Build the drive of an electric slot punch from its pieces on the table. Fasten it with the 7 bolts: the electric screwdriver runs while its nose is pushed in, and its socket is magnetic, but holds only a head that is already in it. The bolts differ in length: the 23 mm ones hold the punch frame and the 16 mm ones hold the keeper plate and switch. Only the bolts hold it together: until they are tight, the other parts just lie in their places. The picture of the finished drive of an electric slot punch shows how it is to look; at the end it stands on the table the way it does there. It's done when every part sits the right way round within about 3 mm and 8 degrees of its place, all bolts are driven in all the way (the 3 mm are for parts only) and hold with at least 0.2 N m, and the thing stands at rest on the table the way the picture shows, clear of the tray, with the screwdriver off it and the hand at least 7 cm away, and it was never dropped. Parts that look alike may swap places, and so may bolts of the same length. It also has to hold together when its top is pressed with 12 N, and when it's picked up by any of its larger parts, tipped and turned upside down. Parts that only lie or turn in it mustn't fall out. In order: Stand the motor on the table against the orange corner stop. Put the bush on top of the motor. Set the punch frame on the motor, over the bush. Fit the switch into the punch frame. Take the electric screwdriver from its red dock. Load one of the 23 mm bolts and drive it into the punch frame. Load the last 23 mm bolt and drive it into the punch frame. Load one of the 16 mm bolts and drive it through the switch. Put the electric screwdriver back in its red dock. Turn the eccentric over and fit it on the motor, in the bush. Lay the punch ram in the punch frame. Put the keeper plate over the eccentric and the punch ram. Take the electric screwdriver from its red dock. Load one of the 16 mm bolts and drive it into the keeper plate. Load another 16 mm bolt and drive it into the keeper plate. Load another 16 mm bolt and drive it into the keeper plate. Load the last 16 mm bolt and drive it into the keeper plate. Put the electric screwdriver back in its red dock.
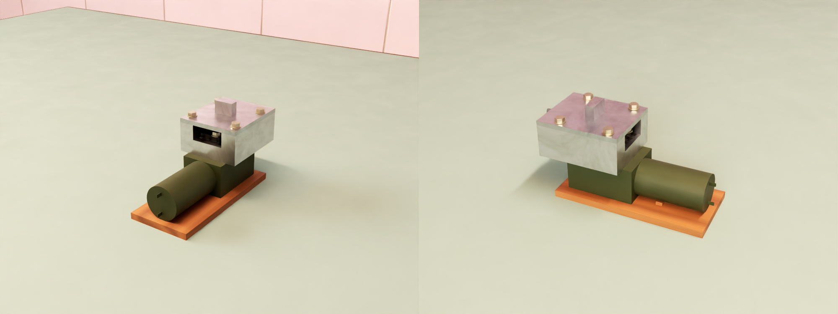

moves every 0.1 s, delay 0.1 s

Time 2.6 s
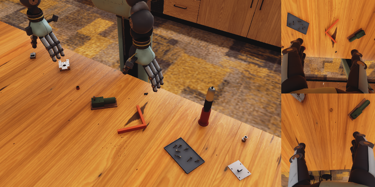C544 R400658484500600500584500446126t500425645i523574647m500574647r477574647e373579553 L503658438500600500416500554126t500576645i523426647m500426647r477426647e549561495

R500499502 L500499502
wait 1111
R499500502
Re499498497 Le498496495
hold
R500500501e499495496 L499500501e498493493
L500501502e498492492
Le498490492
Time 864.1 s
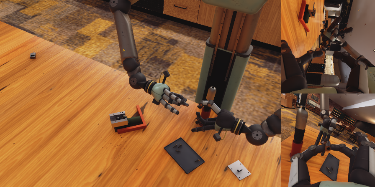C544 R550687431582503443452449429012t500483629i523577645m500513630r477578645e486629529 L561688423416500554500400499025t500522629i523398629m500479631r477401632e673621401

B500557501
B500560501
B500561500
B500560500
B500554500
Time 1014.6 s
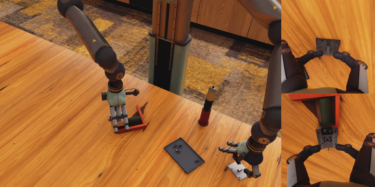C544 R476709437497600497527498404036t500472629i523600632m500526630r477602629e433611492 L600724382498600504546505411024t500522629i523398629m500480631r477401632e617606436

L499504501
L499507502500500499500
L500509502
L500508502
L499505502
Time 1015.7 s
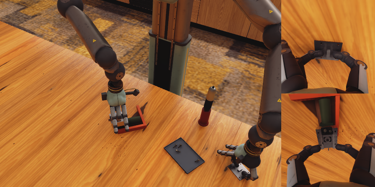C544 R476709437497600497527498404036t500472629i523600632m500526630r477602629e433611492 L599729382498600504546505411018t500519629i523398629m500484631r477402633e614609435

Lt500496500m500505500
Lm500505500r500496496
Lt500497500m500505500
Lt500496500m500505500
Lt500496500m500505500
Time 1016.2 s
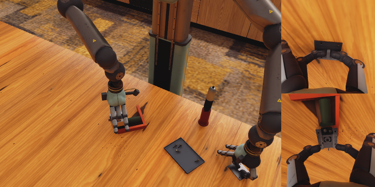C544 R476709437497600497527498404036t500472629i523600632m500526630r477602629e433611492 L599729382498600504546505411007t500515629i523398629m500490631r477402633e614609435

Lt500495499m500500499
Lt500500499m500502499
Lt500497497i500501501m500507495r500497497
Lt500495496i500504504m500513493r500501500
Lt500492495i500508506m500515491r500503503
Li500508506m500513492r500504503
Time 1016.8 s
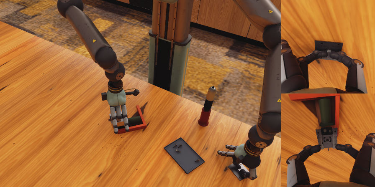C544 R476709437497600497527498404036t500472629i523600632m500526630r477602629e434611492 L599729382498600504546505411002t500512629i523401633m500493630r477405636e614609435

Lt500492495i500506505r500504503
Li500507504m500513492r500504503
Li500507504r500505503
Li500507504r500503502
Li500507504
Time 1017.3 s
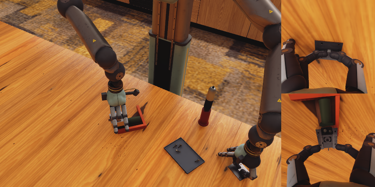C544 R476709437497600497527498404036t500472629i523600632m500526630r477602629e433611492 L599729382498600504546505411002t500512629i523412640m500493630r477412640e614609435

Li500507504r500503502
Li500507504r500503502
Li500507503r500502501
Li500506503
hold
Lr500502501
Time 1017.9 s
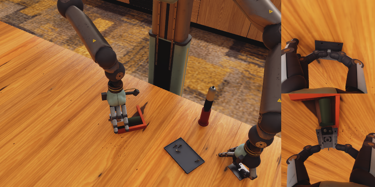C544 R476709437497600497527498404036t500472629i523600632m500526630r477602629e433611492 L599729383498600505546505412002t500512629i523417643m500493630r477414642e614609435

Li500505502r500503502
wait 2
Lr500501500
Lr500500499
Li500504502
Lr500504502
Lr500506503
Lr500507503
Lr500505502
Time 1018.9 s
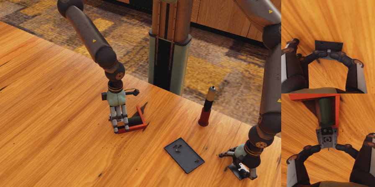C544 R476709437497600497527498404036t500472629i523600632m500526630r477602629e434611492 L599729383498600505546505411002t500512629i523419643m500493630r477418643e614610435

Lr500505502
hold
R499498502
R496496504 L500497501r500504502
R493493508 L499494501
R489489514e483494506 L499490501
R483486519e476485506 L496485503500498500500
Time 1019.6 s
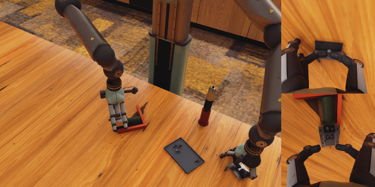C544 R473706440497600496527498404036t500472629i523600632m500526630r477602629e428610494 L599727382498600505546505411002t500512629i523422645m500493630r477422645e615608435

R477483524e470475506 L489481507500496500500
R472482528e466475511 L482481511500494500500
R469482531e465474515 L474484515500492500500
R469483532e467477519 L467487518499489500500
R469485532 L460490522500487500500
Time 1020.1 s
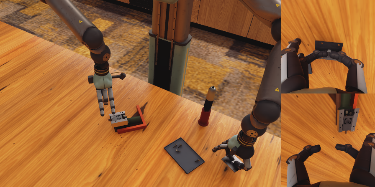C544 R458697455497600496527497404036t500472629i523600632m500526630r477602629e409596502 L588719388498600504558504419002t500512629i523422645m500493630r477422645e621604437

R469489532 L457492522500486500500
R469491532 L455493521500486500500
R469493532e475490531 L454492521500486500500
R470496532 L455492521500485501500
R471499530 L455493521500485501500
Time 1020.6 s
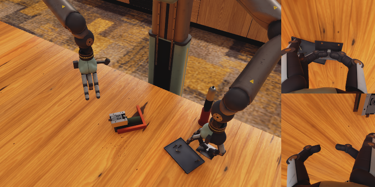C544 R441693472497600496527497404036t500472629i523600632m500526630r477602629e394591520 L563715399497600503578504437002t500512629i523422645m500493630r477422645e617608437

R476502525 L455493521500486500500
R481503519 L454493522501486500500
R486503514 L455493522501485500500
R492501508 L457493520500485500500
L456493521500486501500e473512493
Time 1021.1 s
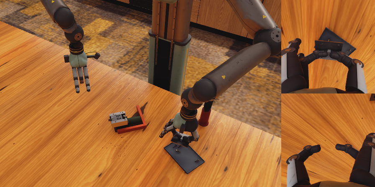C544 R432694481497600496527497404036t500472629i523600632m500526630r477602629e388591531 L538712410496600502592505461002t500512629i523422645m500493630r477422645e606618435

L456494522500486500500e470504487
L454494522500485500500e465500483
L453494522500485500500e461498482
L454493522500485500500e459496483
L455492523500486500500e456494484
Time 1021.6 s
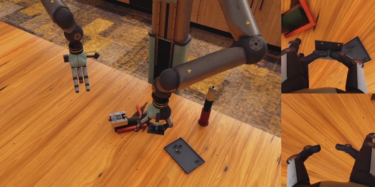C544 R432694481497600497527498404036t500472629i523600632m500526630r477602629e388591531 L513709421495600501599505488002t500512629i523422645m500493630r477422645e587618427

L454492523500486500500e452492485
L454492522500485500500e449489487
L455493522500485500500e449487490
L458494522500486501500e450489494
L464498520500488500500
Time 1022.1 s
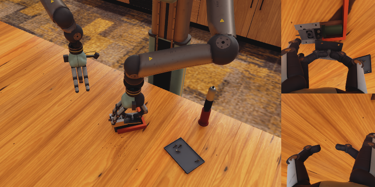C544 R432694481497600497527498404036t500472629i523600632m500526630r477602629e388591531 L488706433495600499599505515002t500512629i523422645m500493630r477422645e561613421

R501499501 L471501516500490500500e465498504
L480504511500493501500e474496503
L487504506500495501500
L495504503
L499503501
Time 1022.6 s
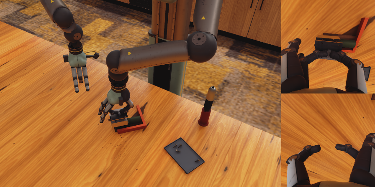C544 R431694481497600496527497404036t500472629i523600632m500526630r477602629e388591531 L478708438495600499596505527002t500512629i523422645m500493630r477422645e549613423

hold
hold
hold
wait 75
L501499501499500500500
L501500501499500501500
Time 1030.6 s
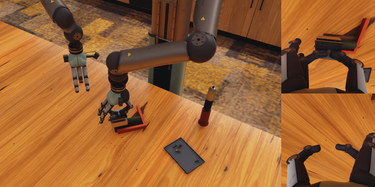C544 R432694481497600496527497404036t500472629i523600632m500526630r477602629e388591532 L478709438495600498596505527002t500512629i523422645m500493630r477422645e549613423

L501502501
L501504501499500502500
L500504500
L501502500
L501501501
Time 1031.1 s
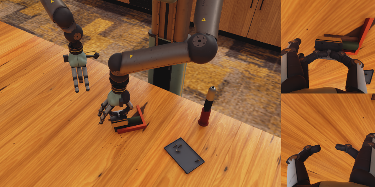C544 R432694481497600496527497404036t500472629i523600632m500526630r477602629e388591532 L478711438493600497596508527002t500512629i523422645m500493630r477422645e550614424

hold
hold
hold
hold
hold
hold
hold
hold
hold
hold
hold
hold
Lm500514491
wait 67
L500499500
L500499500501500501500
hold
L502500500500500500500
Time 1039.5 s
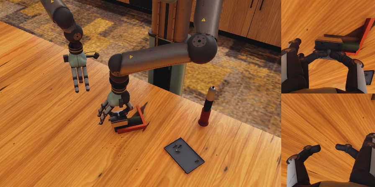C544 R432694481497600496527497404036t500472629i523600632m500526630r477602629e388591532 L477711438492600498596508527002t500512629i523422645m500493630r477422645e551614424

hold
L501500501
L500500501
hold
L501499500
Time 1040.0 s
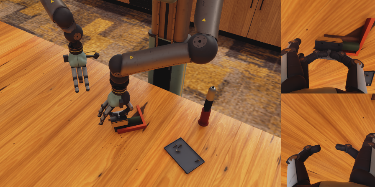C544 R432694481497600496527497404036t500472629i523600632m500526630r477602629e388591532 L477712438492600498596508527002t500512629i523422645m500493630r477422645e551615424

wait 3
L502499501
L502499502
L501500502
hold
L500499501
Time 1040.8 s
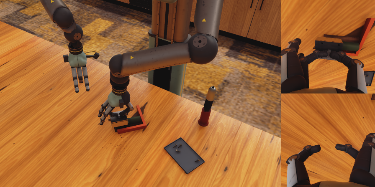C544 R432694481497600496527497404036t500472629i523600632m500526630r477602629e388591532 L477712438492600498596508527002t500512629i523422645m500493630r477422645e551615424

L500499501
L500499500
hold
L500499500
L501499500
L501500500
L501501501
hold
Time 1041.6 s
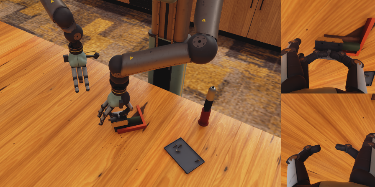C544 R432694481497600496527497404036t500472629i523600632m500526630r477602629e388591531 L477712438492600498596508527002t500512629i523422645m500493630r477422645e551615424

hold
Lt500491495
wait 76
Lt500492495m500513492
Lt500496498m500506497
Lt500501500m500501500
Lm500499500
hold
L501500500t500502500m500498500
Lt500504500i500492496m500495500r500492496
Lt500507500i500486493m500491500r500484491
